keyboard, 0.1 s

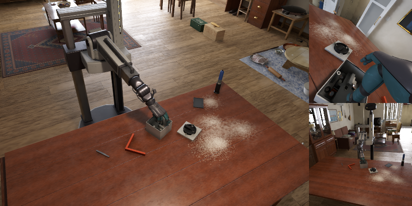R 80 1044 1028, 12 99 -1, 78 -10 -62, 93, tips 15 -9 122, 24 103 119, 6 104 123, -9 32 78, -18 32 70. Base. Camera 1919, 2 66 75, 100 -3 0

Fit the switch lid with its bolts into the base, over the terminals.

> e2 x11 thumb 0 9 1 index -1 -4 2 middle 0 -5 0 ring 0 0 -2 little 1 -1 -2
